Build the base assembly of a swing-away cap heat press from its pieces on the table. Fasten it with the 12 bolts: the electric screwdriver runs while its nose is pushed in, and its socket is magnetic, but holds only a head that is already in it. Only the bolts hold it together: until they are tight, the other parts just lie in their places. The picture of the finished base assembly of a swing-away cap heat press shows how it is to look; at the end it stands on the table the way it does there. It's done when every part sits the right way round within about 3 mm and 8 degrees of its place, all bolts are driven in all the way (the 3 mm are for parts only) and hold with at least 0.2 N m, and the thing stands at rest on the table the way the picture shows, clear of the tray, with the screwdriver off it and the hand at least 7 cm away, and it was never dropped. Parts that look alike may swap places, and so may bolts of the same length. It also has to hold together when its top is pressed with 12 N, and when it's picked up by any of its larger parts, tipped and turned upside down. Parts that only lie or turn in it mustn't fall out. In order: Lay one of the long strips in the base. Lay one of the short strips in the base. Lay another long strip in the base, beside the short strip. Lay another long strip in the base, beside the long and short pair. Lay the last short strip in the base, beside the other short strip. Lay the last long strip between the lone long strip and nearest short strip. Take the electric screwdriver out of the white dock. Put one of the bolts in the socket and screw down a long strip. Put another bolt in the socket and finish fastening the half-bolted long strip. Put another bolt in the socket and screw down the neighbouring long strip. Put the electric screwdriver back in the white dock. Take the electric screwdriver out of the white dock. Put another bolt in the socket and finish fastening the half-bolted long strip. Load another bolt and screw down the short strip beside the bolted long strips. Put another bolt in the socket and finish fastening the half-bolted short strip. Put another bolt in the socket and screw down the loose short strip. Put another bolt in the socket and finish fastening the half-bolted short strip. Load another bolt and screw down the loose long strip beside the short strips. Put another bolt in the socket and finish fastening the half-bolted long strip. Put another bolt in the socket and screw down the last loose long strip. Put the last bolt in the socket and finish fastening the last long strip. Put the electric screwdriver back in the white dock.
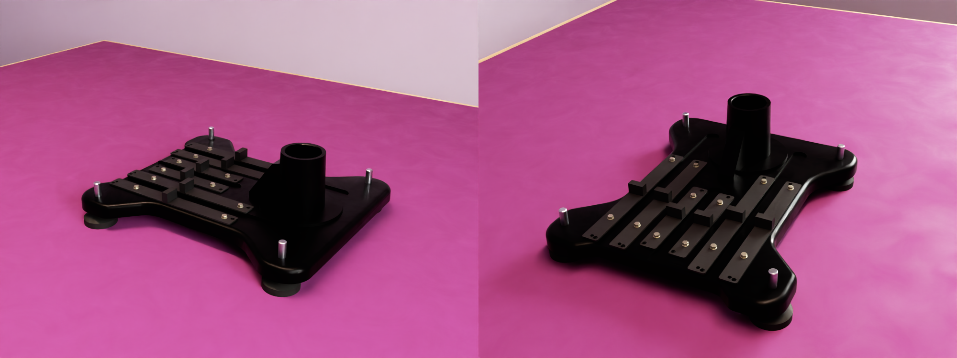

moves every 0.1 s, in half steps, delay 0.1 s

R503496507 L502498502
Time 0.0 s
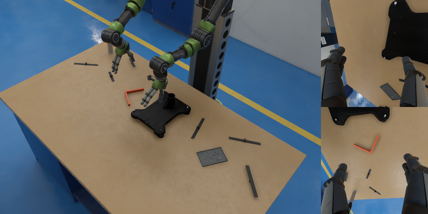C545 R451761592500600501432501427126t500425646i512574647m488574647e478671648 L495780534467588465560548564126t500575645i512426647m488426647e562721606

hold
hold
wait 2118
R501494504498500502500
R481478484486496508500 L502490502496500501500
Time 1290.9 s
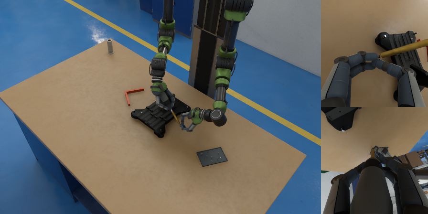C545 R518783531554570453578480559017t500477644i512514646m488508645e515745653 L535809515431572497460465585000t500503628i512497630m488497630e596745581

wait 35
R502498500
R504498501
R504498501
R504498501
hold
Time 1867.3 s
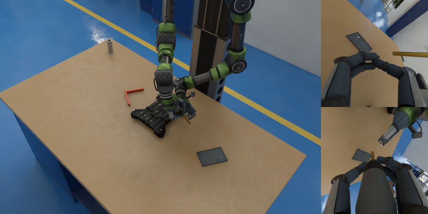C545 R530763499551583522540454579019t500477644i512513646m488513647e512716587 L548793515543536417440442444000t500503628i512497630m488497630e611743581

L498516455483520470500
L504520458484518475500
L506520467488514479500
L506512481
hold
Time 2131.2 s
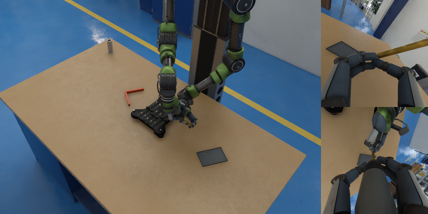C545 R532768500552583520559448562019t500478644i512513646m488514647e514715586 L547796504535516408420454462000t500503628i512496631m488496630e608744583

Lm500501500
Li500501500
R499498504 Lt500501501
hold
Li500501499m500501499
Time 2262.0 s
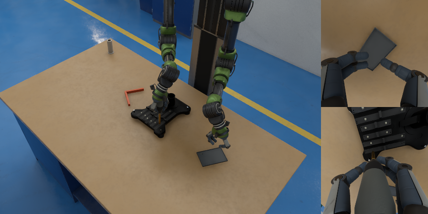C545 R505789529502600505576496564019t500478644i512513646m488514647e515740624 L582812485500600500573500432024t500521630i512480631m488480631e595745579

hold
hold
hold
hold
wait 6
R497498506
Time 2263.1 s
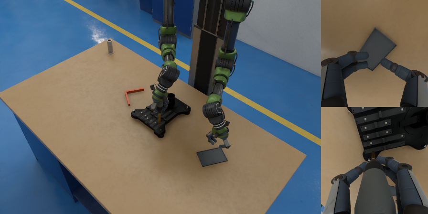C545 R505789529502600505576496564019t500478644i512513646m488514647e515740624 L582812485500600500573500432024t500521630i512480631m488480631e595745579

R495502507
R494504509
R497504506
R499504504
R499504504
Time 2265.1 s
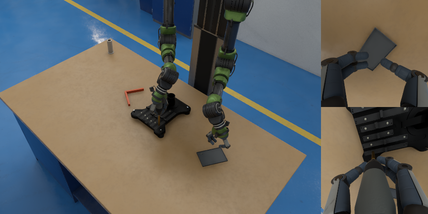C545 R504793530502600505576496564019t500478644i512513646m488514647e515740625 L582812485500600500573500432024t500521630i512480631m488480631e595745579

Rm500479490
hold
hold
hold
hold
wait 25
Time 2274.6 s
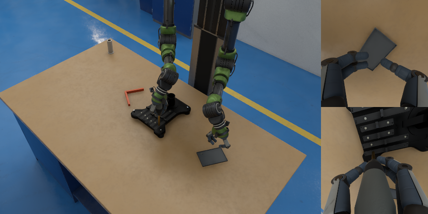C545 R504794529502600504576496564018t500478644i512513646m488514647e515740625 L582812485500600500573500432024t500521630i512480631m488480631e595745579

R501516506
hold
hold
hold
hold
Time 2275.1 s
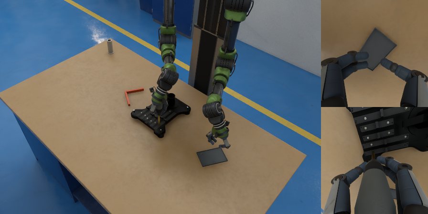C545 R504794529501600504576496564018t500478644i512513646m488514647e515740625 L582812485500600500573500432024t500521630i512480631m488480631e595745579

R499516506
hold
hold
hold
R501516504
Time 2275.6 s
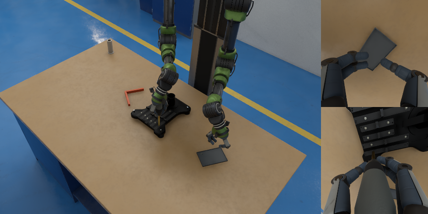C545 R504795529502600504576496564018t500478644i512513646m488514647e515740624 L582812485500600500573500432024t500521630i512480631m488480631e595745579

hold
R501516506
hold
hold
hold
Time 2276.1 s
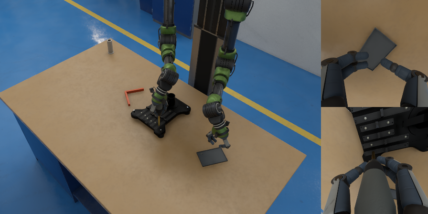C545 R504795529501600505576496564018t500478644i512513646m488514647e515740624 L582812485500600500573500432024t500521630i512480631m488480631e595745579

R499516506
hold
hold
R501516506
hold
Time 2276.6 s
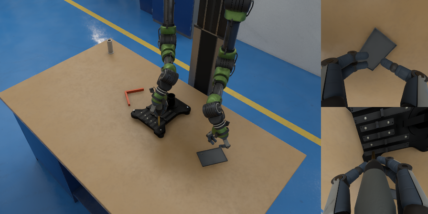C545 R504795529502600504576496564018t500478644i512513646m488514647e515740624 L582812485500600500573500432024t500521630i512480631m488480631e595745579

R501518506
hold
Ri500483492m500479490
hold
hold
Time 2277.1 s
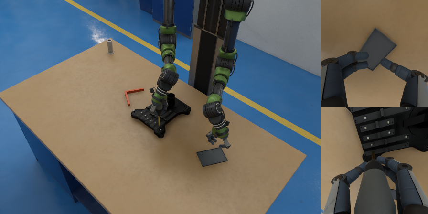C545 R504795529501600504576496564018t500478644i512513646m488514647e515740624 L582812485500600500573500432024t500521630i512480631m488480631e595745579

hold
hold
hold
hold
hold
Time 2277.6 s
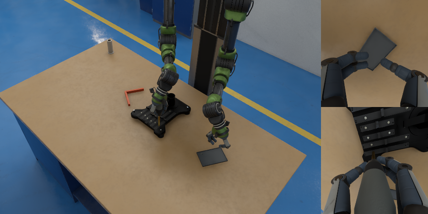C545 R504795529501600504576496565018t500478644i512513646m488514647e515740625 L582812485500600500573500432024t500521630i512480631m488480631e595745579

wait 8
R499514506
R499510506
R499506506
R501500506
R501494504
R501486504
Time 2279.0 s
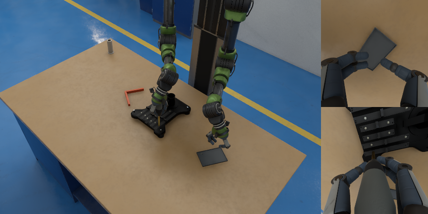C545 R504795529502600505576496564018t500478644i512513646m488514647e515740625 L582812485500600500573500432024t500521630i512480631m488480631e595745579

R502478502
R504468499
R507460495
R507464493
R507472493
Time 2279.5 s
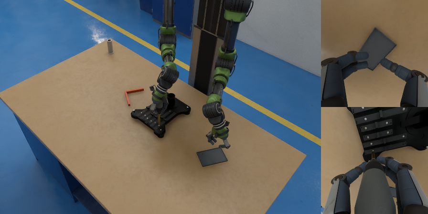C545 R504790529502600505576496564019t500478644i512513646m488514647e515740624 L582812485501600500573500432024t500521630i512480631m488480631e595745579

hold
hold
hold
hold
hold
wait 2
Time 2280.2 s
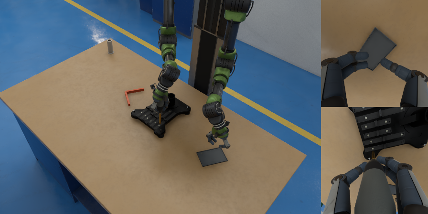C545 R505787528502600505576496564019t500478644i512513646m488514647e516739623 L582812485500600500573500432024t500521630i512480631m488480631e595745579

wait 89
Lt500504500i500496500m500496500
Lt500513500i500488500m500488500
Lt500520512i500480512m500480512
Lt500526516i500478515m500478515
Lt500526514i500476513m500476513
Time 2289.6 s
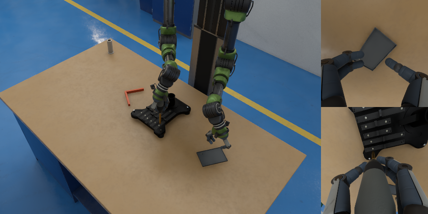C545 R505787528502600505576496564019t500478644i512513646m488514647e516739623 L582812485500600500573500432052t500535636i512466637m488466637e595745579

Lt500526506i500474506m500474506
Lt500524502i500475503m500475503
Lt500516501
Lt500509500i500490500m500489500
Lt500505499i500494499m500494499
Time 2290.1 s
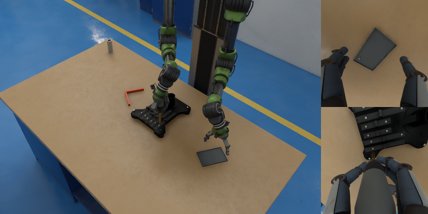C545 R505787528502600505576496564019t500478644i512513646m488514647e516739623 L582812485500600500573500432123t500571646i512431647m488431647e595745579

hold
hold
hold
Lt500501500i500499500
hold
hold
hold
hold
hold
hold
hold
hold
hold
hold
hold
hold
hold
hold
hold
hold
hold
hold
hold
hold
hold
hold
hold
hold
hold
hold
hold
hold
hold
hold
hold
hold
hold
hold
hold
hold
hold
Ri500484493
hold
hold
hold
hold
hold
hold
hold
hold
hold
hold
Rm500479491
hold
hold
hold
hold
hold
hold
hold
hold
hold
hold
hold
hold
hold
hold
hold
hold
hold
hold
hold
hold
hold
hold
hold
hold
hold
hold
hold
hold
hold
hold
hold
hold
Rm500479490
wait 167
L500496502
L500484502
L500470502
L497464504
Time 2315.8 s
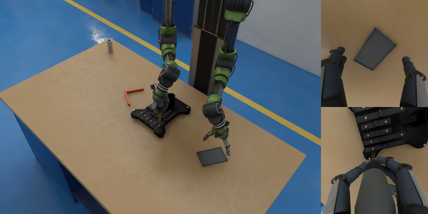C545 R505787528502600505576496564019t500478644i512513646m488514647e516739623 L582811485501600500573500432126t500575645i512426646m488426647e595745579

L493468503500502500500t500496500i500504500m500504500
L487480504502504500500t500488500i500512500m500512500
L481492503502506502500t500488500i500512500m500512500
L473506503504508503500t500488500i500511500m500511500
L465516503504510503500t500489500i500511500m500511500
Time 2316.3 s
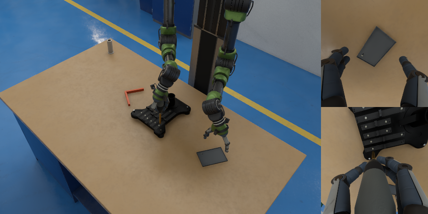C545 R505787528502600505576496564019t500478644i512513646m488514647e516739623 L580806485500600501571500430112t500566646i512436647m488436647e595745579

L458526506504510503500t500488500i500512500m500511500
L453532509503512505500t500488500i500512500m500511500
L449534509505514505500t500489499i500512499m500511499
L448532506505514505500t500488494i500512494m500511495
L448528506503514505500t500488489i500512489m500512490
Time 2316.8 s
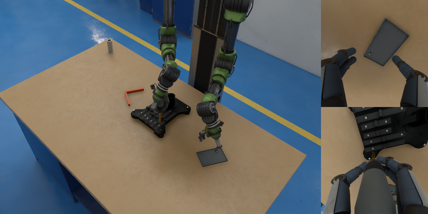C545 R505787528502600505576496564019t500478644i512513646m488514647e516739623 L571812486498600504565505424080t500549646i512452647m488452647e594745576

L450528507503514505500t500487485i500513485m500513485
L452524507503514505500t500489489i500511489m500511488
L455520504504512503500t500489494i500511494m500511493
L462518505502510502500t500490498i500510498m500510498
L471516505502508502500t500494499i500506499m500506499
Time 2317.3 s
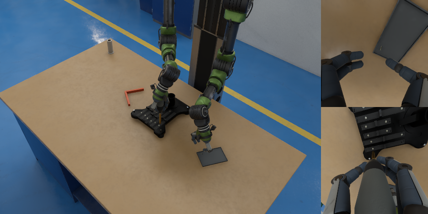C545 R505787528502600505576496564019t500478644i512513646m488514647e516739623 L560818487496600508557509418043t500531630i512471631m488470631e592744572

L479514504502506502500t500494499i500506499m500506499
L485512503500504502500t500498498i500501499m500502499
L491514504t500493496i500505498m500505498
L495514503500502502500t500488493i500509496m500509496
L498510502t500486493i500511496m500511496
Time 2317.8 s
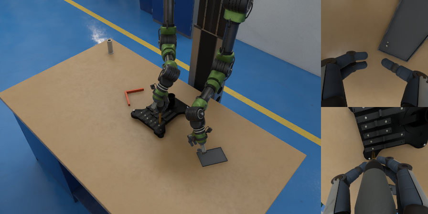C545 R505787528502600505576496564019t500478644i512513646m488514647e516739623 L555822487495600509553510416027t500522628i512479630m488478630e590744570

Lt500490496m500508497
Lt500508506i500495503m500496503
Lt500511507m500493504
hold
hold
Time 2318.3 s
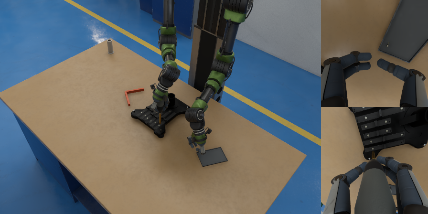C545 R505787528502600505576496564019t500478644i512513646m488514647e516739623 L555823487494599509552510415016t500517627i512484629m488484629e590744570

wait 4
Lt500502503i500498503m500497503
Lt500514512i500487511m500486511
Lt500534517i500467517m500467517
Lt500546514i500458514m500458514
Lt500540506i500462507m500463507
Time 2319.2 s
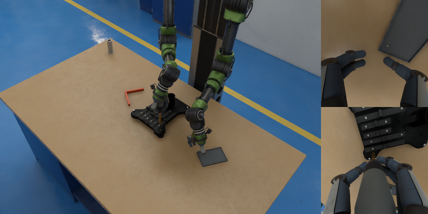C545 R505787528502600505576496564019t500478644i512513646m488514647e516739623 L555823487494599509552510415049t500534640i512468641m488468641e590744570

hold
Lt500511498i500486498m500486498
Lt500504499
hold
hold
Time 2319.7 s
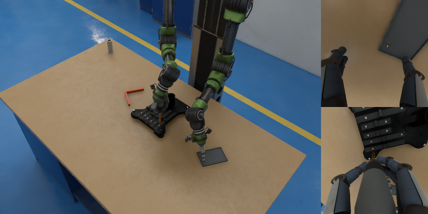C545 R505787528502600505576496564019t500478644i512513646m488514647e516739623 L555823487494599509552510415126t500574646i512429647m488429648e590744570

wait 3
Lt500492500i500508500m500507500
Lt500488500i500512500m500512500
Li500512500m500511500
Lt500490499i500511499m500510499
Lt500489500i500511500m500511500
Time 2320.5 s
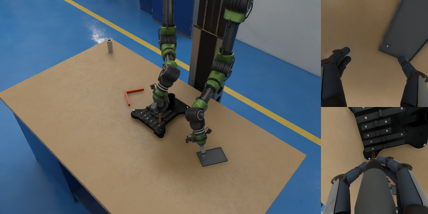C545 R505787528502600505576496564019t500478644i512513646m488514647e516739623 L555823487494599509552510415109t500564646i512438647m488438647e590744570

Lt500489500i500512500m500511500
Lt500489500i500513500m500512500
Lt500489500i500512500m500511500
Lt500489500i500512500m500511500
Lt500489500i500512500m500512500
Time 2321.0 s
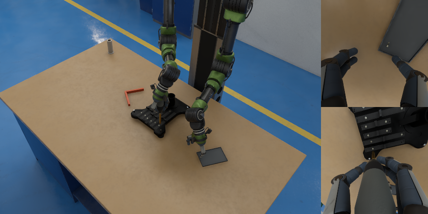C545 R505787528502600505576496564019t500478644i512513646m488514647e516739623 L555823487494599509552510415076t500548646i512456647m488454647e590744570

Lt500489500i500512500m500512500
Lt500488500i500512500m500512500
Lt500488500i500512500m500512500
Lt500488500i500512500m500512500
Lt500488500i500505500m500511500
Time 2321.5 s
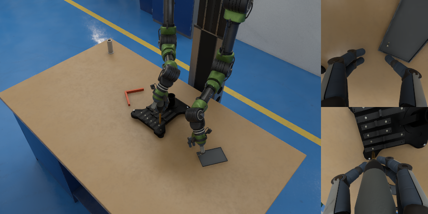C545 R505787528502600505576496564019t500478644i512513646m488514647e516739623 L555823487494599509552510415043t500531646i512473647m488470647e590744570

Lt500494500i500505500m500506500
Lt500498500i500501500m500501500
Lt500494498i500507499m500505499
Lt500488496i500510497m500509497
Lt500485494i500512496m500512496
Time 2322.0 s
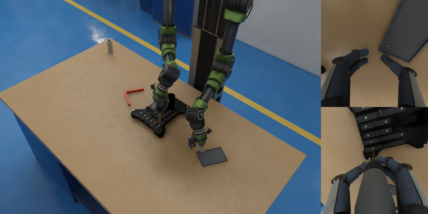C545 R505787528502600505576496564019t500478644i512513646m488514647e516739623 L555823487494599509552510415025t500521645i512480646m488479647e590744570

Lt500502501i500498501m500499501
Lm500495502
hold
hold
hold
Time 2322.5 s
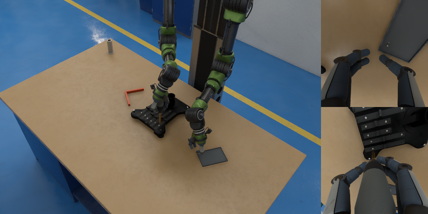C545 R505787528502600505576496564019t500478644i512513646m488514647e516739623 L555823487494599509552510415023t500520645i512481647m488481646e590744570

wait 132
L503498505
L507498507
L510498510
L510500510
L512500510
L513500509
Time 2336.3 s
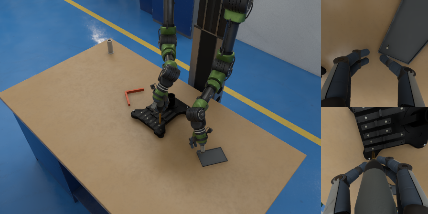C545 R505787528502600505576496564019t500478644i512513646m488514647e516739623 L556823488494599509552510415023t500521645i512480647m488480647e591744571

L513500509
L513500509
L512502510
L510504510
L508506510
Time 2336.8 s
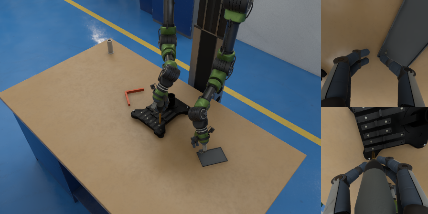C545 R505787528502600505576496564019t500478644i512513646m488514647e516739623 L559824490494599509552510415023t500521645i512480647m488480647e592744574

L505506505
L501506504
L500504502
L500502502
L500502502
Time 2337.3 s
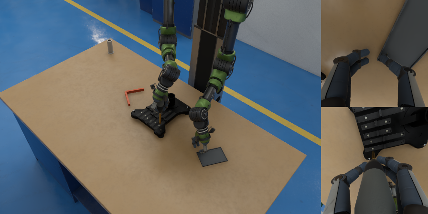C545 R505787528502600505576496564019t500478644i512513646m488514647e516739623 L560826491494599509552510415023t500521645i512480647m488480647e593744574

L500502502
L500504502
hold
L500504502
hold
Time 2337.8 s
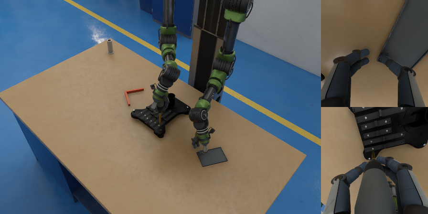C545 R505787528502600505576496564019t500478644i512513646m488514647e516739623 L560827491494599509552510415023t500521645i512480647m488480647e593744574

L500502502
hold
L501502504
L501502504
L500498502
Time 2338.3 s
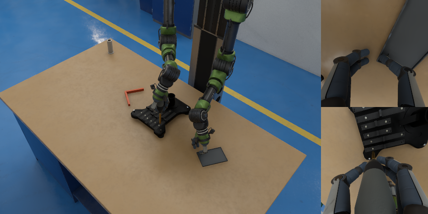C545 R505787528502600505576496564019t500478644i512513646m488514647e516739623 L560827490494599509552510415023t500521645i512480647m488480647e592744574

Lt500501500
hold
hold
L501498504
hold
hold
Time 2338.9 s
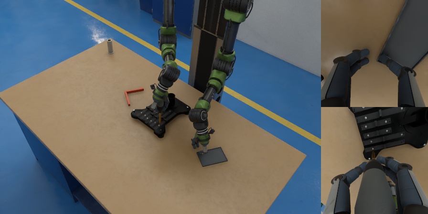C545 R505787528502600505576496564019t500478644i512513646m488514647e516739623 L560827490494599509552510415024t500521645i512480647m488480647e592744574

L500498502
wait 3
L502498502
L504498499
L505498497
L505496493500498498500
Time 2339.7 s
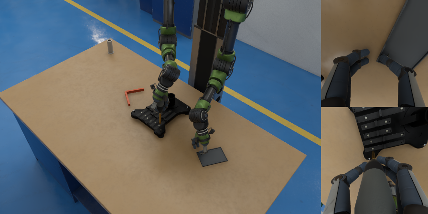C545 R505787528502600505576496564019t500478644i512513646m488514647e516739623 L560827490494599509552510415024t500521645i512480647m488480647e592744574

L505496493
L505498493
L507498493
L507498493
L505498493
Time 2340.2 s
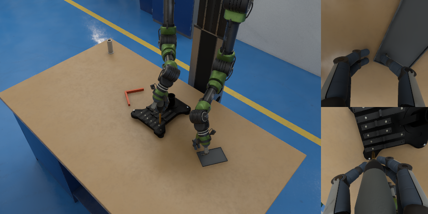C545 R505787528502600505576496564019t500478644i512513646m488514647e516739623 L561827488495599509553510416024t500521645i512480647m488480647e592744572

L505498493
L506498491
L506498491
L505498493
L505498495
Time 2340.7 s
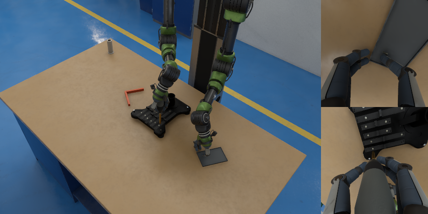C545 R505787528502600505576496564019t500478644i512513646m488514647e516739623 L563827486495599509553510416024t500521645i512480647m488480647e591744571

L507498495
L507498493
L505496495
L502492498
L500488502
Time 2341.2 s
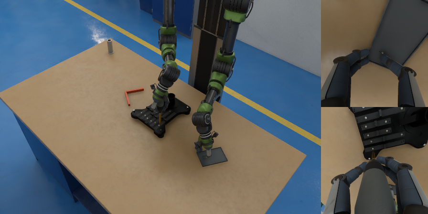C545 R505787528502600505576496564019t500478644i512513646m488514647e516739623 L564827484495599509553510416024t500521645i512480647m488480647e591744569

L499484504
L499480504
L500478502
L502482502
L502488502
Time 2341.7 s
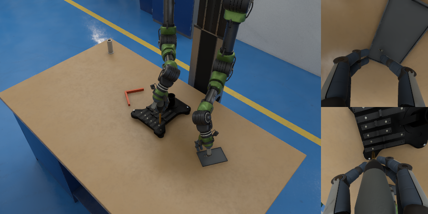C545 R505787528502600505576496564019t500478644i512513646m488514647e516739623 L564824484495599509553510416024t500521645i512480647m488480647e591744570

hold
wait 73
Lt500503501i500497501m500497501
Lt500515505i500484504m500484504
Lt500530505i500468504m500470504
Lt500546500i500453500m500455500
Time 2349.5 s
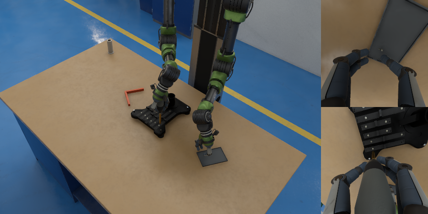C545 R505787528502600505576496564019t500478644i512513646m488514647e516739623 L564823484495599509553510416031t500525647i512477648m488477648e592744571

Lt500538497i500463497m500463497
Lt500527495i500473495m500473496
Lm500486497
Li500494498
hold
